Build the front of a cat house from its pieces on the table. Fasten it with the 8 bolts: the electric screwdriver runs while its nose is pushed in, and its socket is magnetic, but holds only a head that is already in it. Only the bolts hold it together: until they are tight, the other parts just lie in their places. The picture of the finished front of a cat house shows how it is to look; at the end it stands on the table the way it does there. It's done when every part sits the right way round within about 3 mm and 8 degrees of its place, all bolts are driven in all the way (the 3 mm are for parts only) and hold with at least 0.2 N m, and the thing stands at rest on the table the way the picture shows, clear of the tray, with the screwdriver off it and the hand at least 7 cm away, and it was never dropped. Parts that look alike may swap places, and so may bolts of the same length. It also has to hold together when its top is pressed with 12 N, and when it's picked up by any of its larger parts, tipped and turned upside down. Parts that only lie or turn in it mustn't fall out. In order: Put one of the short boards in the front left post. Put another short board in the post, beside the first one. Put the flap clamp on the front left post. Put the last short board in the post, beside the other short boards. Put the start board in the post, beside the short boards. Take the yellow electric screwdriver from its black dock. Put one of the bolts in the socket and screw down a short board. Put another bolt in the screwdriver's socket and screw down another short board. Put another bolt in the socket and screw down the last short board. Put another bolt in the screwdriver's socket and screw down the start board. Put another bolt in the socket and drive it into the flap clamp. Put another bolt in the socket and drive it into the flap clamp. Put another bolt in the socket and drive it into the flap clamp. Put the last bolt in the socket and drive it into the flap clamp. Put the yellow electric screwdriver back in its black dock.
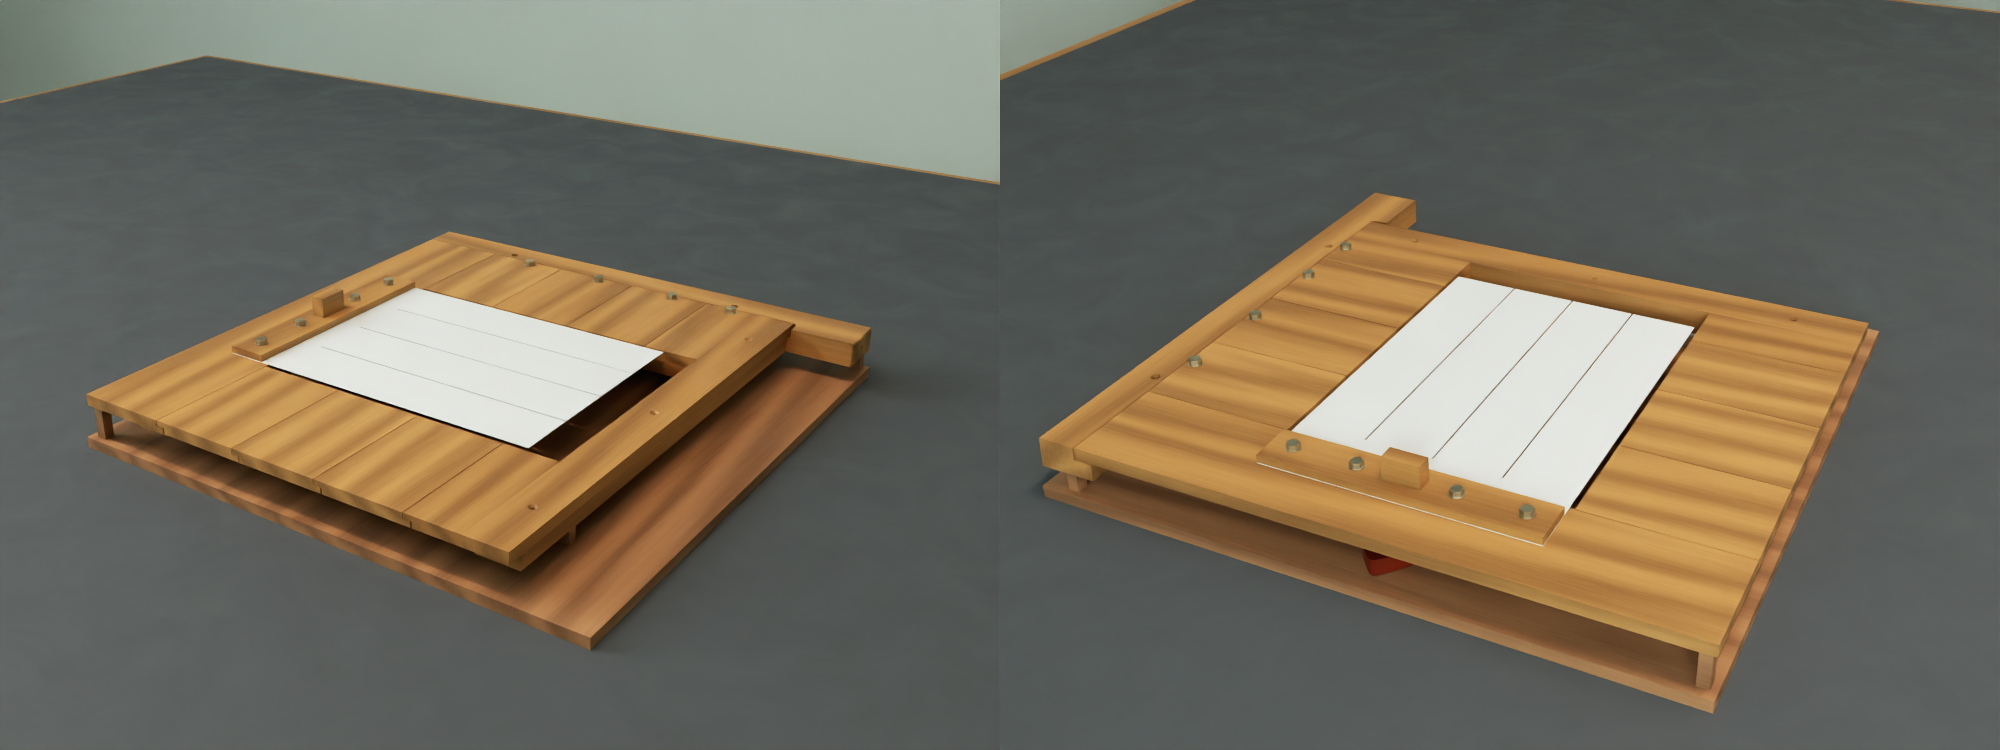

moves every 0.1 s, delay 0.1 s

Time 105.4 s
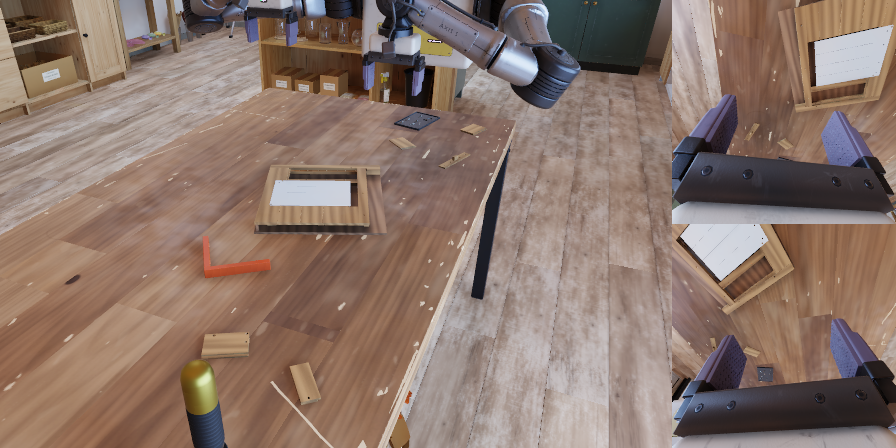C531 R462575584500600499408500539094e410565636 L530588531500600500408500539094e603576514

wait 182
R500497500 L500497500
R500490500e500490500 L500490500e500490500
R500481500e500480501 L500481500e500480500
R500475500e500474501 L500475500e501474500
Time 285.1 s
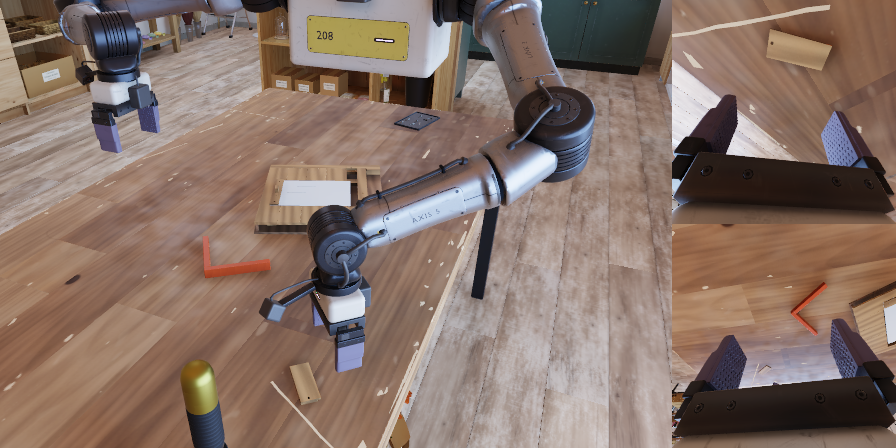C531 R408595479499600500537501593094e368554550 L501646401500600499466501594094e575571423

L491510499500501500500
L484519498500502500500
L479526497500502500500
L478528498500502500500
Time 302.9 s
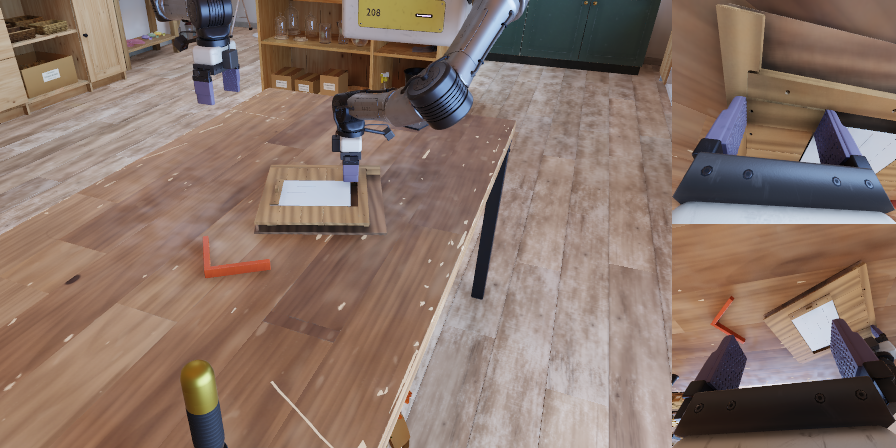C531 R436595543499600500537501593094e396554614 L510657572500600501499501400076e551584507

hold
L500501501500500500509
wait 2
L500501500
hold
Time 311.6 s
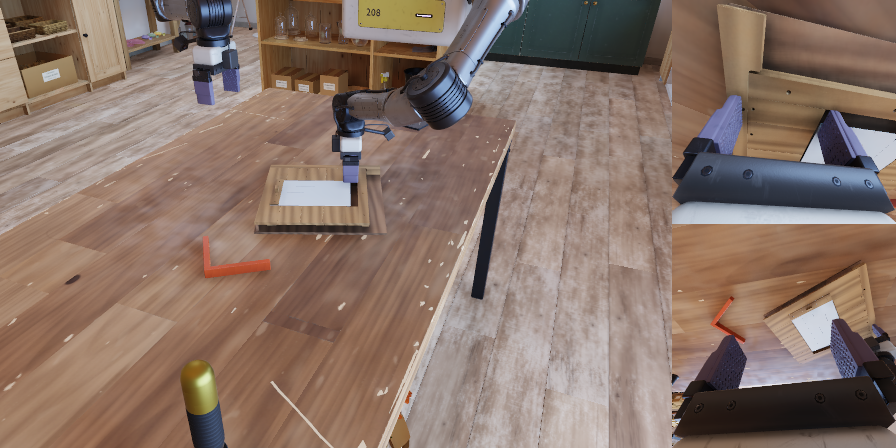C531 R436595543499600500537501593094e396554614 L509657572500600501499501400085e551584508

R505500489500497500500 L501494499
R511499479500494500500 L501487497501499500500
R518498470500490500500 L501479493500497500500
R523498462500488500500 L504475483500494500500
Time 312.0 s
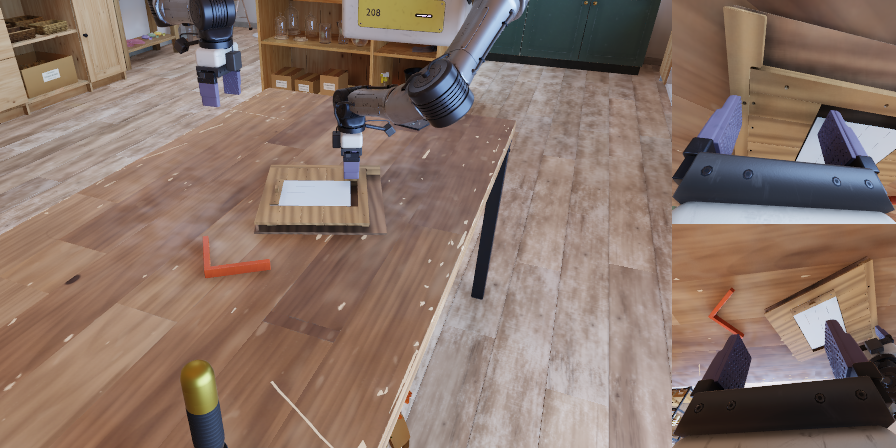C531 R441595534500600500528500596074e397558603 L510652571500600501501501400085e552581505

R524499457500487500500 L507476470500490500500
R525500455500487500500 L510478458500486500500e533483473
R525499455500487500500 L513480452500484500500
R524498455500486500500 L515480451500483500500
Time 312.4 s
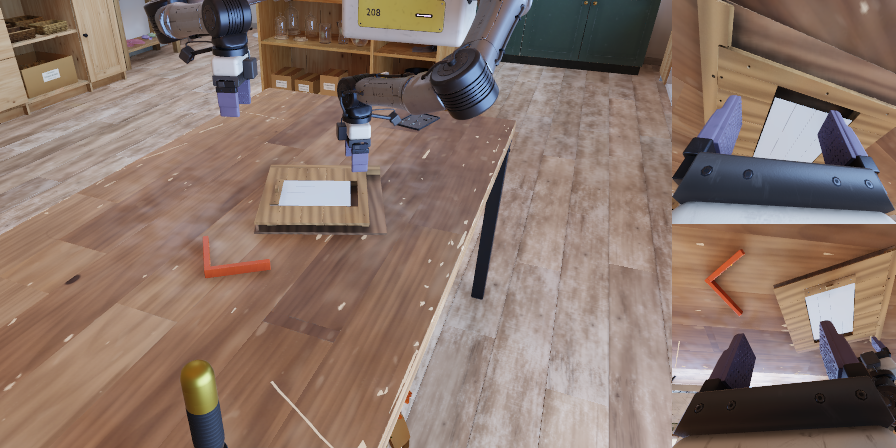C531 R452594515500600500508500600072e405562581 L514642554500600501521501402085e565573494

R523499455499486500500 L516480453500483500500
R522499455499487500500 L517480455500482500500
R523498455500487500500 L519480457500482500500
R523498454500486500500 L522479458500482500500
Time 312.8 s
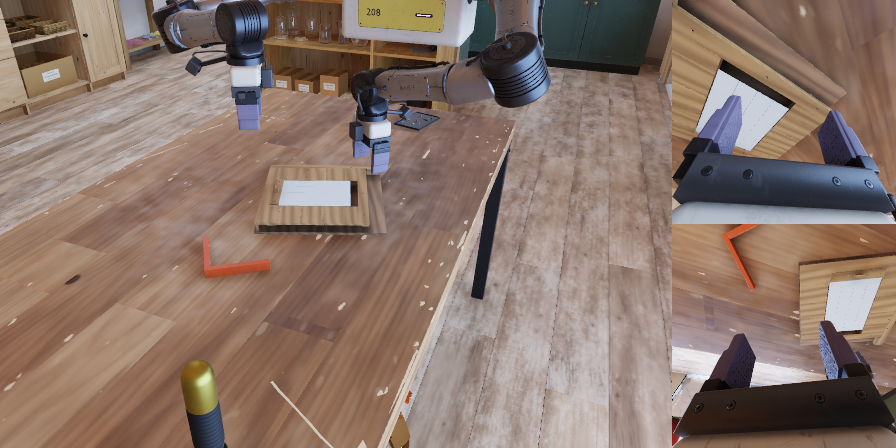C531 R462594495500600500487500599072e416562561 L523632534499600501546501411085e584563485

R523499452499486500500 L526477460500482500500
R522500454499487500500 L529477462499481499500
R521499458499488500500 L531478461499481499500
R518499466499490500500 L532479462500482500500
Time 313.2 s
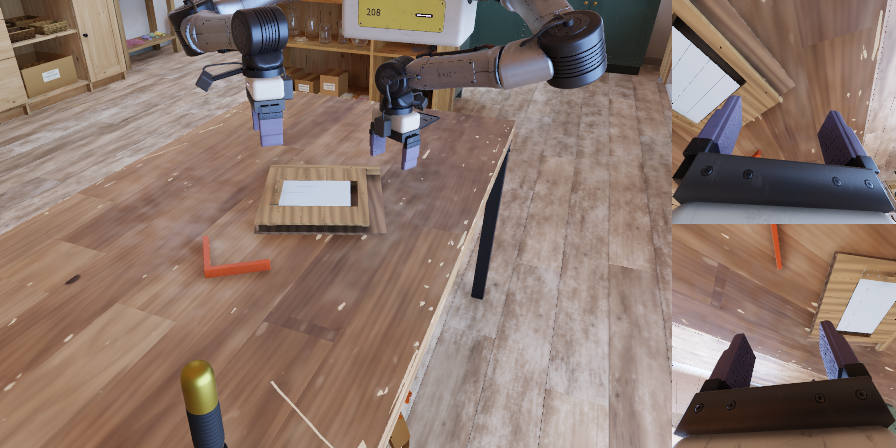C531 R472593475500600500467500594072e431558545 L536622516499600500570501428085e606554483

R513499477500493500500 L533479465500482500500
R507499487500496500500 L534480469500482500500
R502500495499498500500 L535480471500482500500
L537479472500482499500
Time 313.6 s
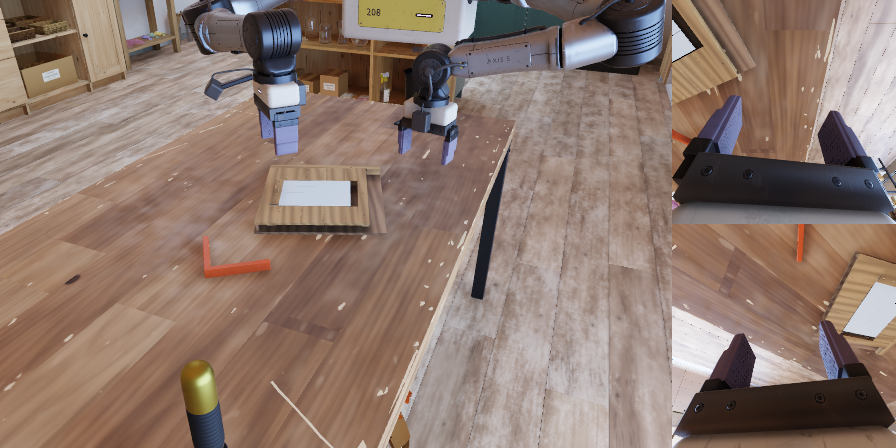C531 R476593468500600499460500592072e438556540 L551613502498600500587501450085e629546487

L539479474500482499500
L539479476499482500500
L539480478499482500500
L540481480500483499500
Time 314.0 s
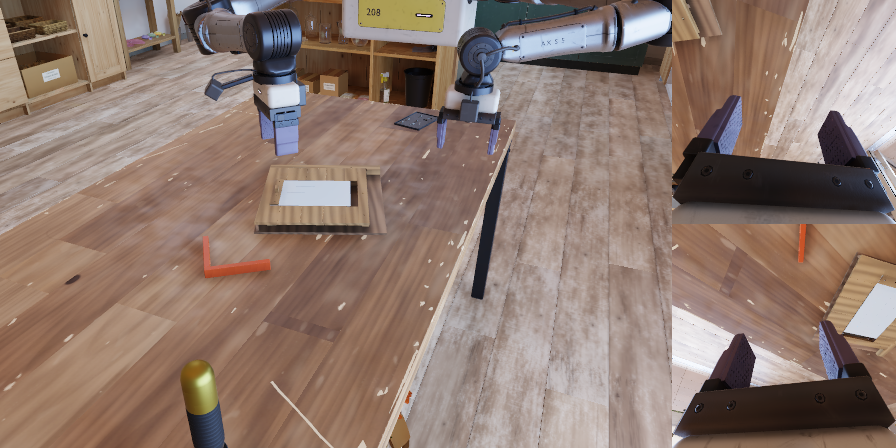C531 R476593468500600499460501592072e437556540 L569604492499600499597501476085e649540496

L541481481500484499500
L536484485500487500500
L526489489500491500500
L514494494500495500500
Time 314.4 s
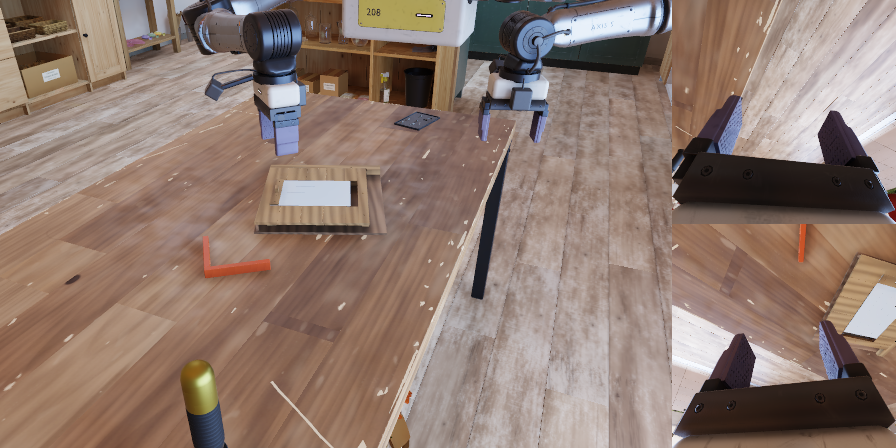C531 R476593468500600499460501592072e437557540 L584597485499600499600501496085e662538507

L505498498
L501500500500499499500
L500500500
hold
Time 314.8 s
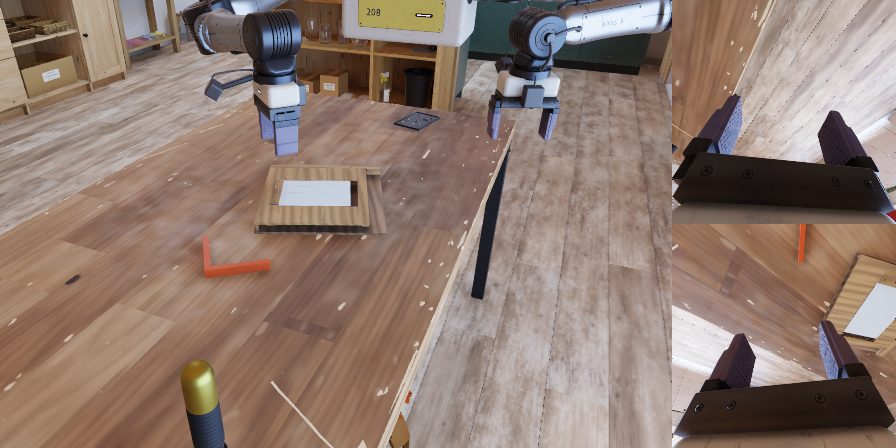C531 R476593468500600499460501592072e438557540 L586596485500600499600500498085e663537507

hold
B502500501
B508499503
B516499505
B526500508
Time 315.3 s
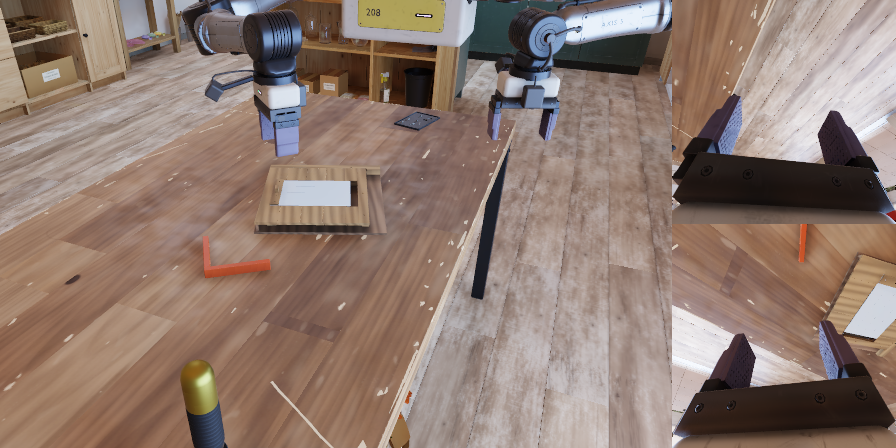C531 R476593467500600499460501591072e437557536 L586596484500600500600500499085e662537505

B535499511
B543497515
R499499499 B549497517
B555497518
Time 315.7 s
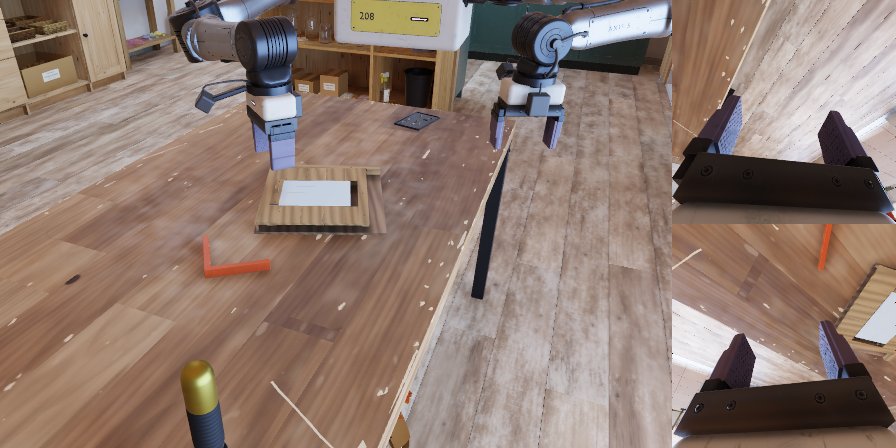C531 R475593449500600499456501590072e432556515 L583596470500600499600500503085e659537494

B560495520
B564493522
B566493523
B568492523
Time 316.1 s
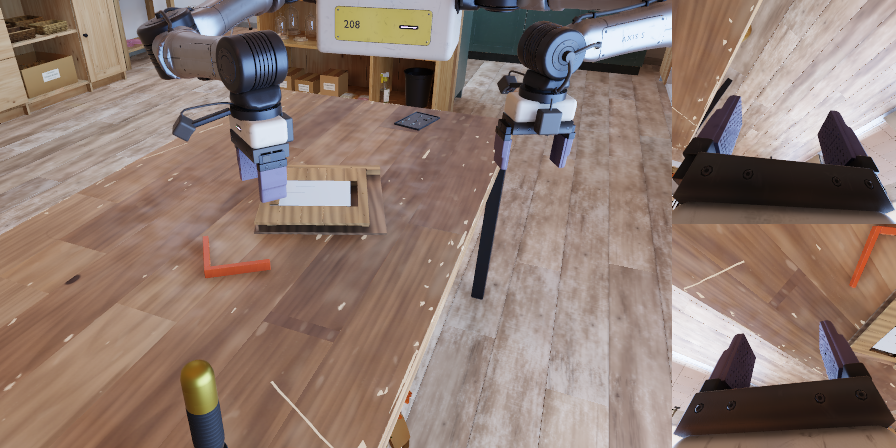C531 R473593420500600499451501587072e426557483 L580596448500600499600500509085e654537476

B567490522
B566489522
B563488521
B559488520
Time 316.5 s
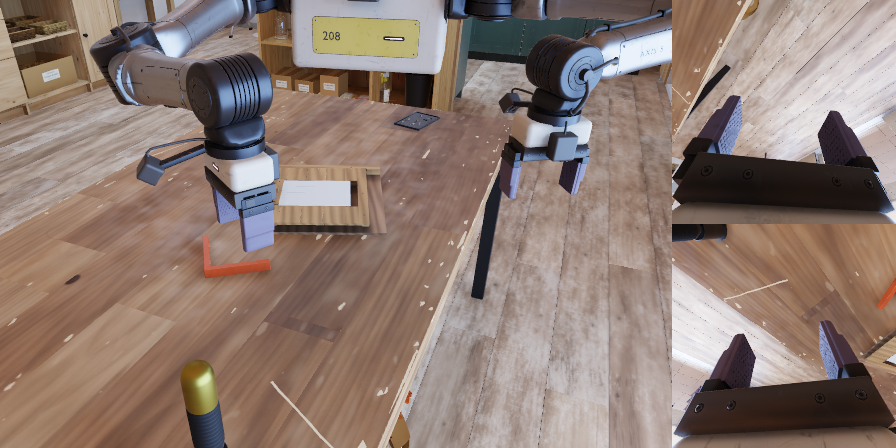C531 R471593389500600499445501583072e420557449 L576596424500600499599500516085e647537458

B553488519
B547489517
B541490514
B534491512
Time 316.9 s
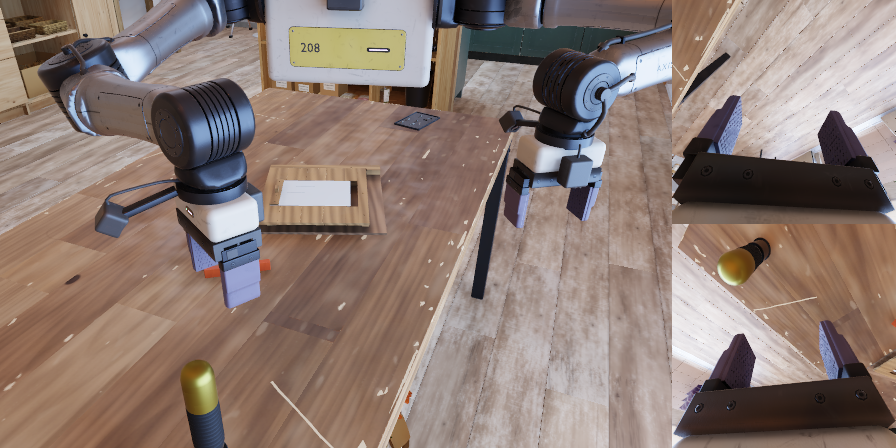C531 R470593365500600499440501580072e416557424 L573596406500600499598500521085e643537444

B526493509
B517495506
B507498503
hold
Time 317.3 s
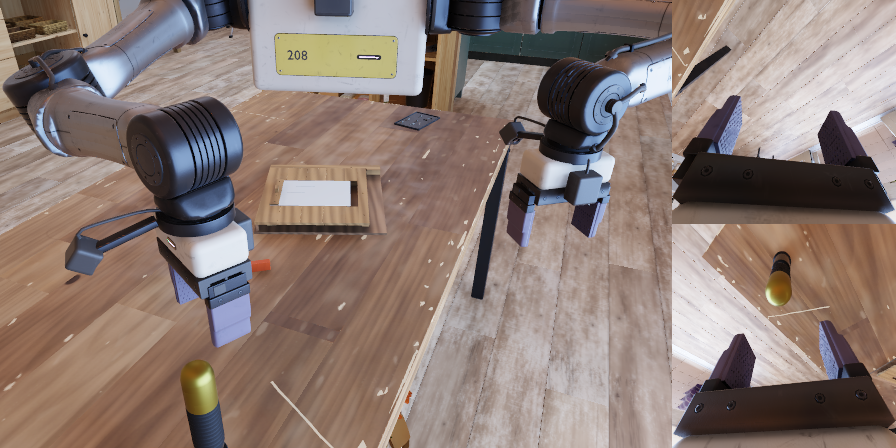C531 R470593354500600499438501579072e415556414 L572596398500600499597500524085e641537439

hold
hold
hold
hold
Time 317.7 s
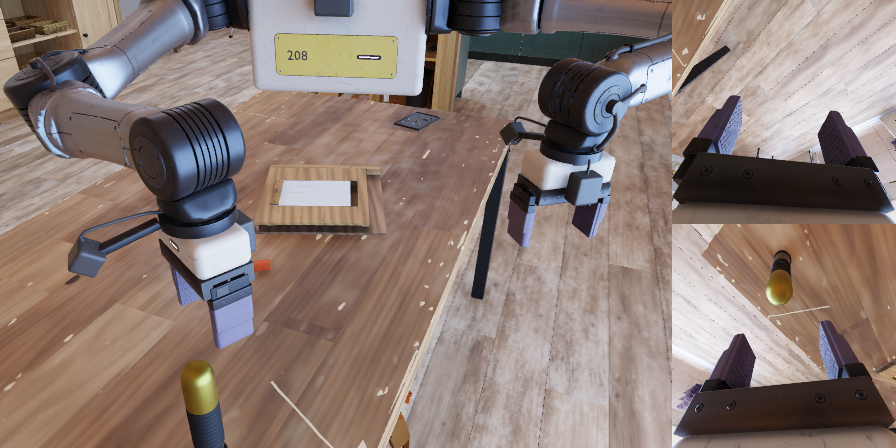C531 R470593355500600499438501579072e415557414 L572596398500600499597500524085e641537440

hold
hold
hold
hold
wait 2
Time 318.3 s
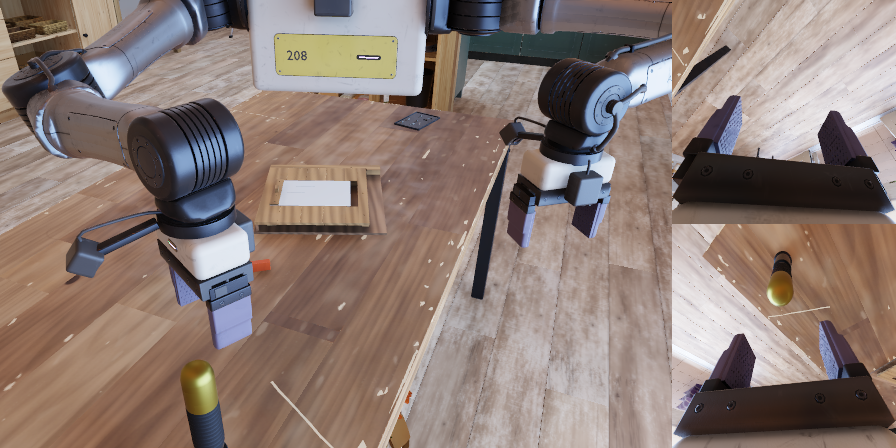C531 R470593355500600499438501579072e415557414 L572596398500600499597500524085e641537440

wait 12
R500500500500500500486
R498503498
R495508496
R491517493
R488525491
R490531493
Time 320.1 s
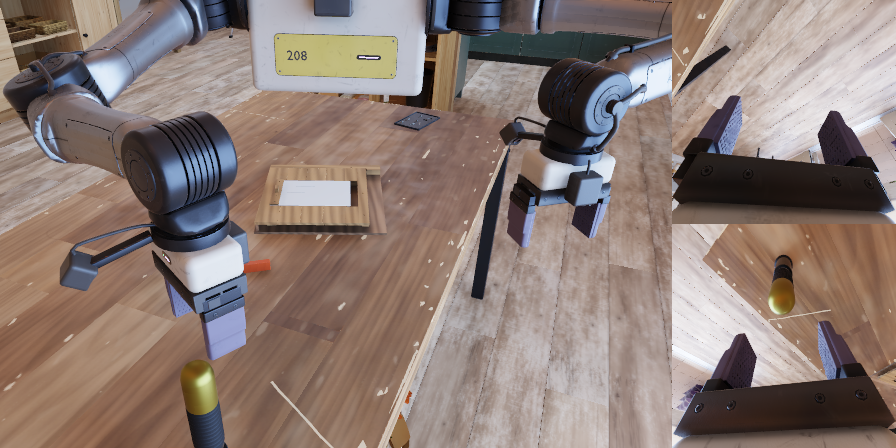C531 R467599352500600499438501579061e415559415 L572596398500600499597500524085e641537440

R493534495
R497532497
R499528499
R500522500
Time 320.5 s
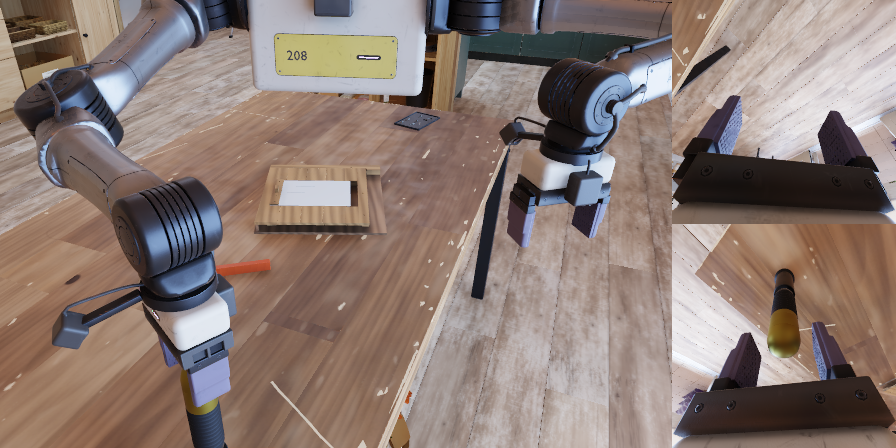C531 R465613350500600499438501579058e416565416 L572596398500600499597500524085e641537440

R500517500
R501511499
R500507500
R500503500
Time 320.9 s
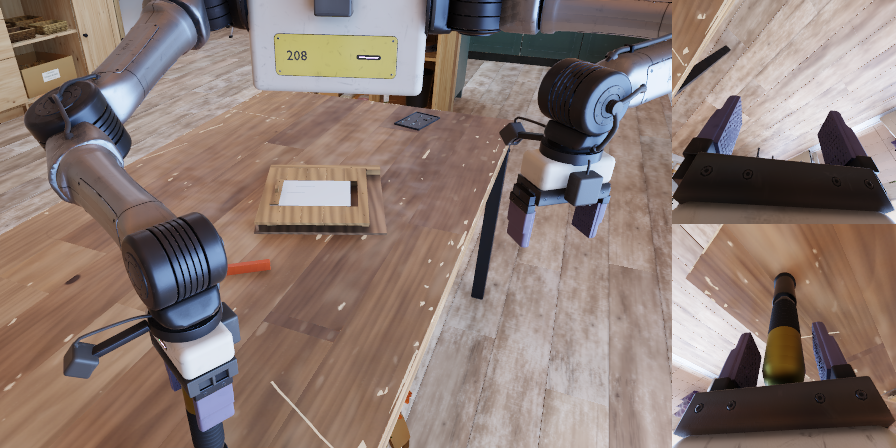C531 R465619350500600499438501579058e417567417 L572596398500600499597500524085e641537440

R500501500
hold
R500500500500500500460
R500500500500500500460
R500500500500500500460
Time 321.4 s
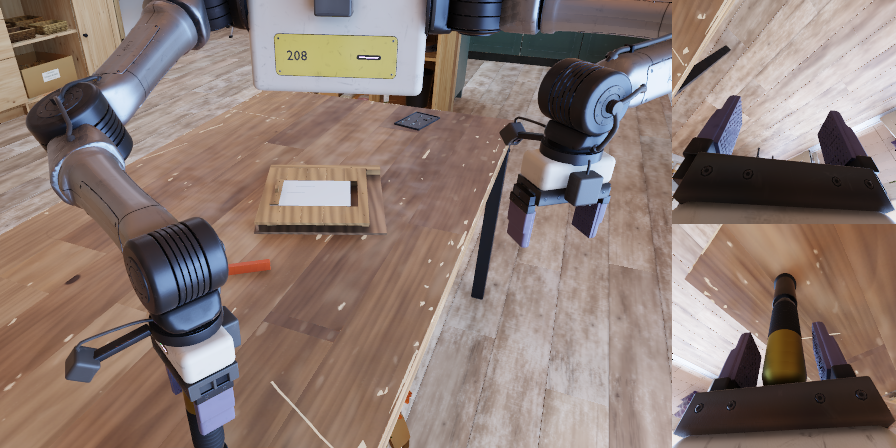C531 R465620350500600499438501579058e417567417 L572596398500600499597500524085e641537440

hold
R500500500500500500460
R500500500500500500461
hold
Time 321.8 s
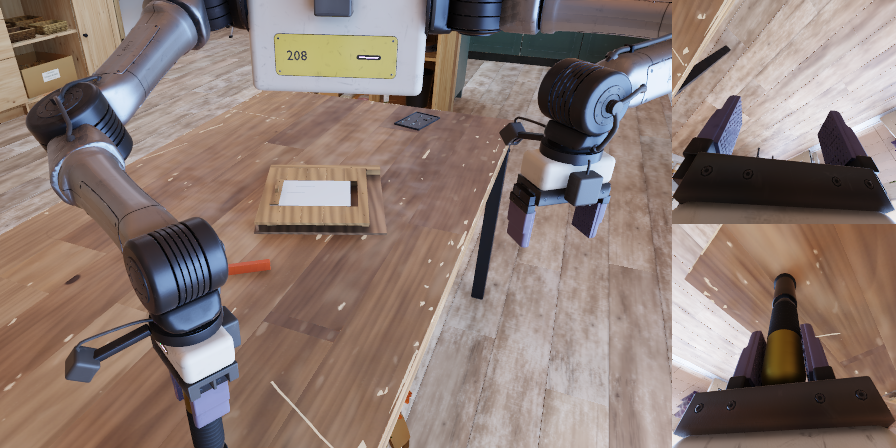C531 R465620350500600499438500579036e417567417 L572596398500600499597500524085e641537440

hold
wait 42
L500500500500500500509
R500498499 L495501500500499500500
R500495499 L488504500500497500500
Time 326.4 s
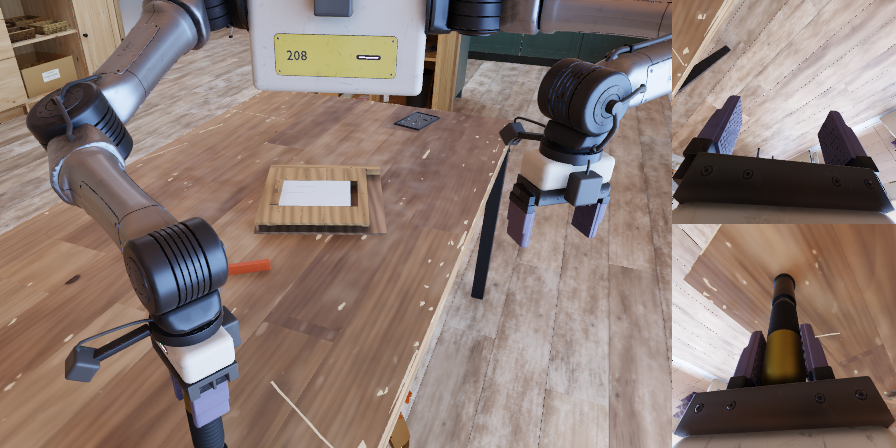C531 R465620350500600499438500579036e417567417 L572596398500600499597500524085e640538439

R499486499 L476509501500494500500
R498476499 L466513501500492500500
R498466499 L459515503500490500500
R500460500 L455516507500489500500
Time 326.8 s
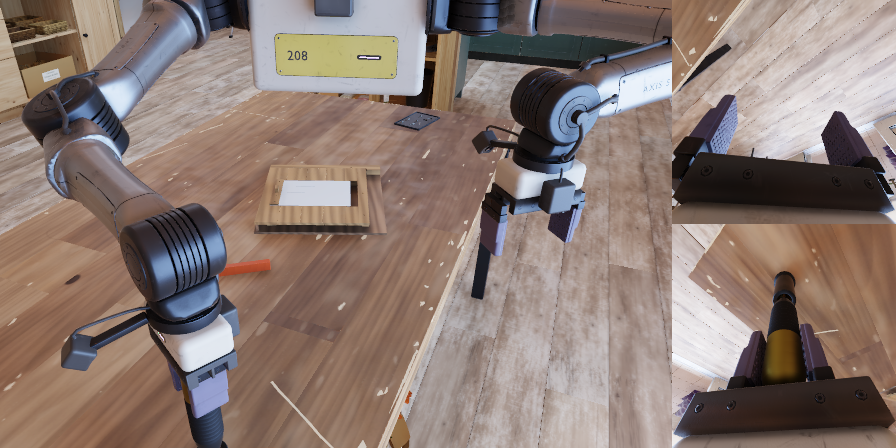C531 R465613350500600499438501579036e415563416 L560601399500600500594500533094e632541427

R501457501 L454518510500489500500e466511466
R500459503e495485498 L455520511500489500500
R494464510 L456520513500488501500
R487470520 L457520517500488501500
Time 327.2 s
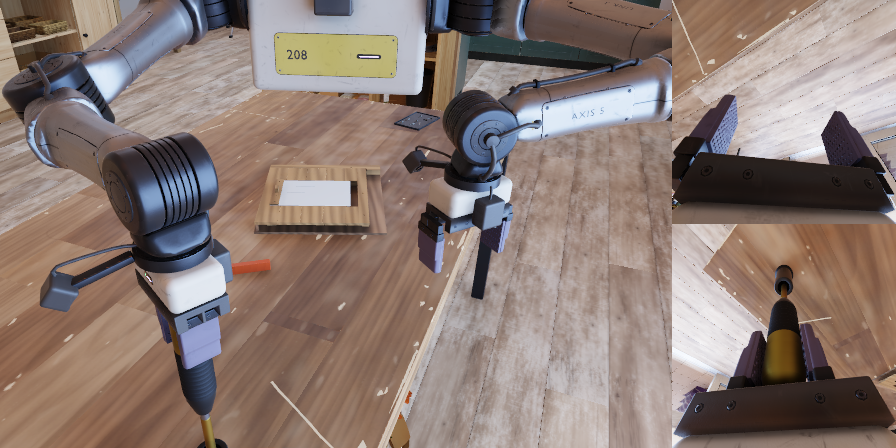C531 R465595351500600499438501579036e412556415 L540609403500600500587500549094e616547413

R480477529 L458521521500488500500
R476484536 L460522524500488500500
R474486540e458491522 L462521526500488500500
R474486541e458486524 L463520527500488500500
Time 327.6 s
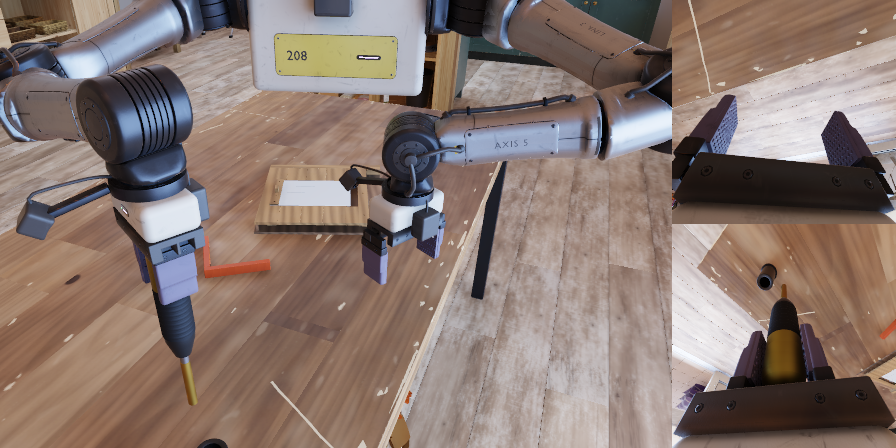C531 R456586365500600499438501579036e395554423 L522618413500600500576500565094e599558405

R474485541 L466520528499488500500
R475484541e464484526 L470519531499488500500
R476485542e464481529 L472518535500488501500e463526499
R473486543 L473517537500489501500
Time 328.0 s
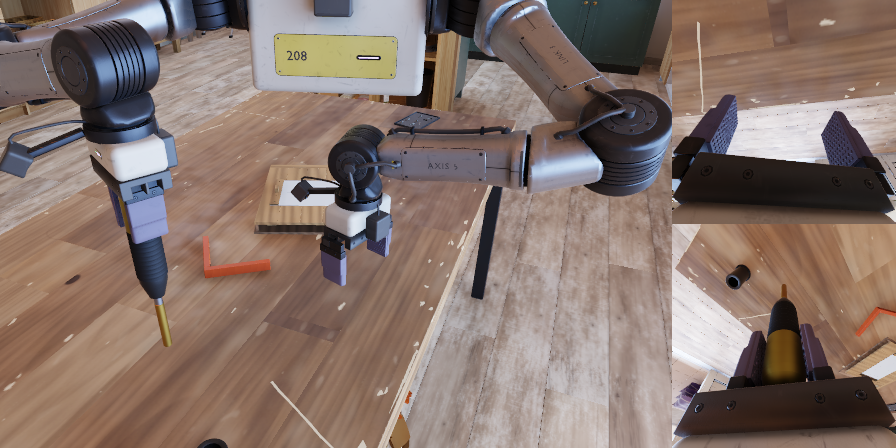C531 R444579383500600499438501579036e379547434 L507627426500600499563501578094e582570403

R472487542 L475516539500489500500
R472488539 L478517541501489500500
R479491530 L482517540500490500500
R487493520 L485516539500490500500
